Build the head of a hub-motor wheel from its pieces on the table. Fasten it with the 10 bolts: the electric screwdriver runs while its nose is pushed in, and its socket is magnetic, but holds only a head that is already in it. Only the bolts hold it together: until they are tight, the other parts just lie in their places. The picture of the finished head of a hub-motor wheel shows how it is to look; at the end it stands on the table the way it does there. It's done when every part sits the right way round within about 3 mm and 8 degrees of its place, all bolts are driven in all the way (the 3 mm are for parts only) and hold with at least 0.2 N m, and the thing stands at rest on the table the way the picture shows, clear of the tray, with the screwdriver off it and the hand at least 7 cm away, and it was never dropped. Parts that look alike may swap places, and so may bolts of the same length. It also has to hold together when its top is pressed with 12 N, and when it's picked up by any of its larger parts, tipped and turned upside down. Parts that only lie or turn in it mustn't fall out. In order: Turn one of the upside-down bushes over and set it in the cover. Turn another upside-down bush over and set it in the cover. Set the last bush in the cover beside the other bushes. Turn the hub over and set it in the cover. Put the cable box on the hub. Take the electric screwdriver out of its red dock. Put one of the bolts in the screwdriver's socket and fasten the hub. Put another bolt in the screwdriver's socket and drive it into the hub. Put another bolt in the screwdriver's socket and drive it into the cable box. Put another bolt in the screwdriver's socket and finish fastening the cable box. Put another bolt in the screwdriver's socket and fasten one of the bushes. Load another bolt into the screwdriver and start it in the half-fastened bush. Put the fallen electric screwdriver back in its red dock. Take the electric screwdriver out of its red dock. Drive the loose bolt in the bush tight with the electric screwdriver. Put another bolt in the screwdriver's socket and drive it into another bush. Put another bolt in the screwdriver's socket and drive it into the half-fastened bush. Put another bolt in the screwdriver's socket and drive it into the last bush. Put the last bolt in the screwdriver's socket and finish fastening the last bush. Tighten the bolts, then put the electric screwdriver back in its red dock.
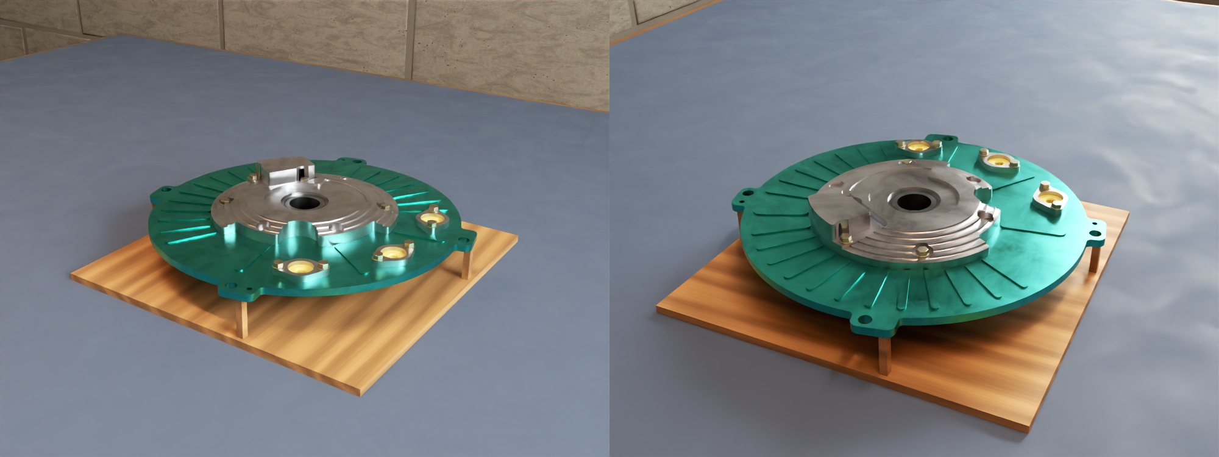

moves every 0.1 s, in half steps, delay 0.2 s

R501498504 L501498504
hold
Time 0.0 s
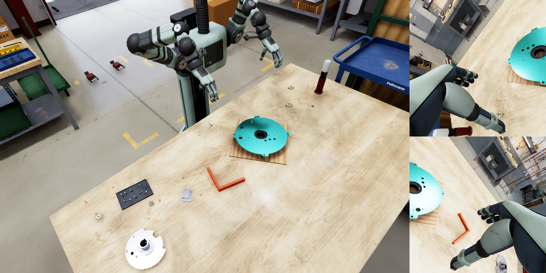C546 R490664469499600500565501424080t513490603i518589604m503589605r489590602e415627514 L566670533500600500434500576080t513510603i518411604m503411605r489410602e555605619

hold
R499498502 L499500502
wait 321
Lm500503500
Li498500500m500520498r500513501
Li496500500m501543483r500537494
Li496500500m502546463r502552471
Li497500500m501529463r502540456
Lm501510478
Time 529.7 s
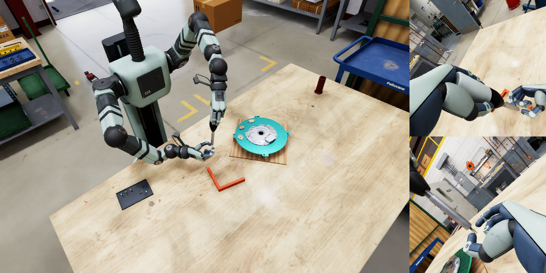C546 R492713437589484542543501410007t515525591i515554592m506536562r491534555e394681429 L495674438484599495486503599027t512481604i519441605m505441605r492464547e482616535

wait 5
Lt502471489
hold
hold
Li499515495
hold
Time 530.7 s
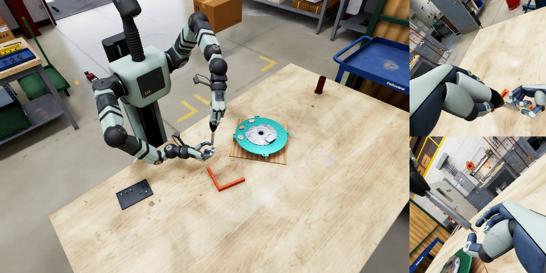C546 R492713437589484542543501410007t515525591i515554592m506536562r491534555e394681429 L495674438484599495486503599027t512481604i519441605m505441605r492464547e482616535

hold
Lt504471489
hold
hold
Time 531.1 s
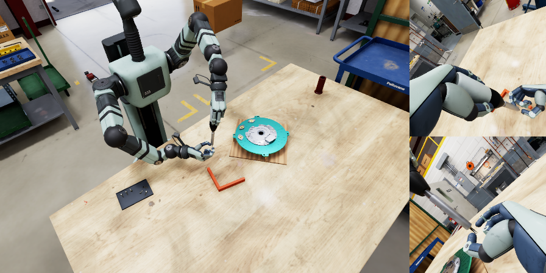C546 R492713437589484542543501410007t515525591i515554592m506536562r491534555e394681429 L495674438484599495486503599027t511481604i520441605m506441605r492464547e482616535

hold
hold
R496500501 L499494504
R492500499 L501492504
R483502494497498501500 L504488506
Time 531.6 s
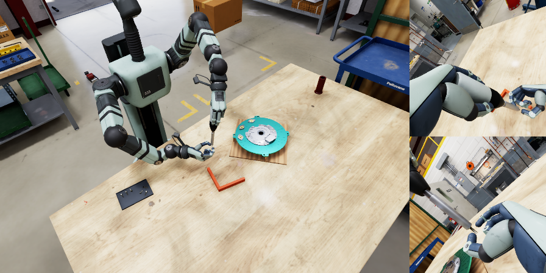C546 R492713437589484542543501410007t515525591i515554592m506536562r491534555e394681429 L495674438484599495486503599027t512481604i520441605m506441605r492464547e482616535

R470502488496498505500 L512484508
R456502481495496509500t500498500i500503500 L520482511501498498500t504470489
R447504476493492515500 L529486516501496498500
R439504474489490520500 L536490518499496497500
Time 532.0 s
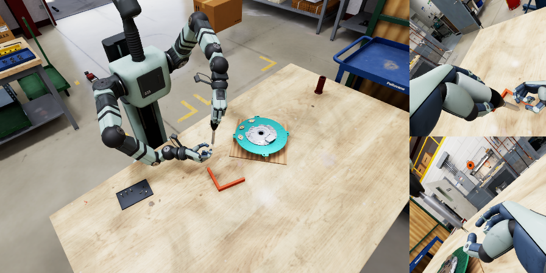C546 R489714435589486543543500410007t515525591i515554592m506536562r491534555e391680427 L497672438484599495486503599027t512481604i520441605m506441605r492464547e483616536

R434504476486488523500 L544496521501496498500t505471489
R433504478486486525500 L548500522501496498500
R435506481483484526500 L549502522501494498500
R439506482483484526500 L549500522501494498500
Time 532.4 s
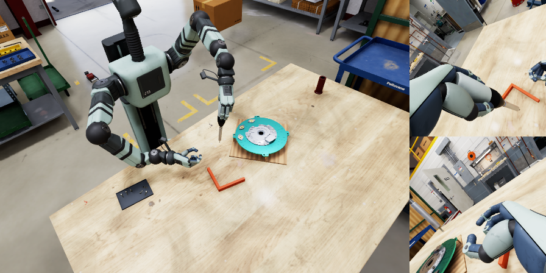C546 R476715430587502549549500413011t515523591i515557592m506537562r491534555e379669424 L505670441486599495483503599027t512481604i520441605m506441605r492464547e484616538

R440504483483486526500 L549500522501496498500
R444502484481486525500 L548502522499496497500
R447500483479486525500 L549502522499496496500t503471489
R445502482479486525500 L551502523501494496500m499512496
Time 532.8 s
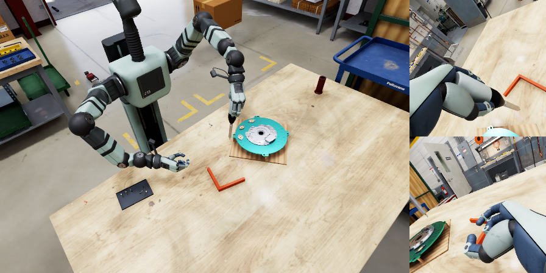C546 R462718426578525557559501419011t515523591i515557592m506537562r491534555e369657425 L516671446487599495480503598027t513481604i520441605m506442605r492464547e488618539

R442508483479484525500 L551506523501494498500
R442510483477484524500 L551506523501496498500
R444508484478484522500 L551506523501496498500t502471489
R447506483478486522500 L551506525499494497500
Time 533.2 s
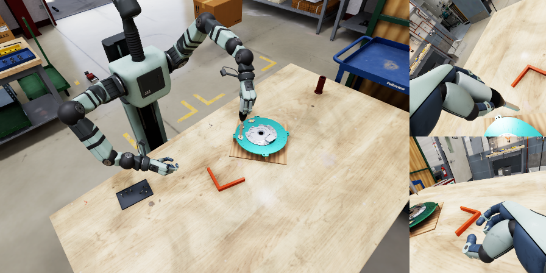C546 R449720421565547559567500426011t515523591i515557592m506537562r491534555e363646429 L527673450490599494476503597027t513481604i520441605m505442605r492464547e491620541

R447506483476486522500 L551508525499494497500
R446506486477486520500 L551510523501496498500
R444510486477486520500 L550510521501496498500
R444512484474484521500 L548510522501494498500
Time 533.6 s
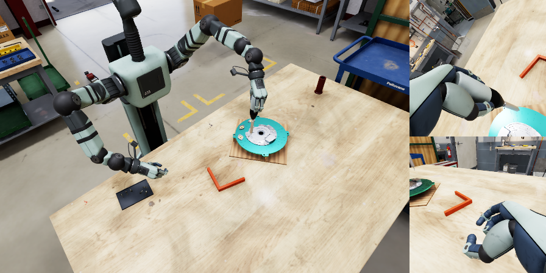C546 R435723416547569555576500435011t515523591i515557592m506537562r491534555e362636434 L541676455491599494472503596027t513481604i520441605m505442605r492464547e497624541

R447510483475484519500 L546510521499494496500
R446510485475486517500 L545514523499496496500
R446512486474486517500 L543518522501496498500t502471489
R445516488474486517500 L543522522501494498500
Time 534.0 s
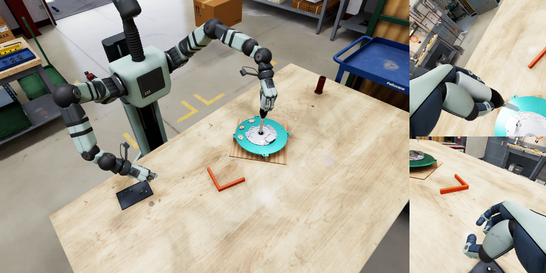C546 R422726412530584545583501444011t515523591i515557592m506537562r491534555e363631437 L552679459494600494469503595027t513481604i520441605m505442605r492464547e501628541

R443516488474486517500 L543524522
R444518486472486516500 L542528520499496497500
R446522485472486514500 L536532518499496497500
R448526485473486512500 L527530515501496498500
